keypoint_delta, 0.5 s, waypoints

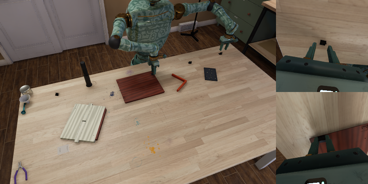R 112 993 1110, 4 99 -11, 33 -12 -94, 23. L 743 969 1377, 0 100 0, -98 0 -20, 38. Base. Camera 1030, -1 74 67, 100 1 0

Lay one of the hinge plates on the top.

R500504500508496479493502522 B500500500
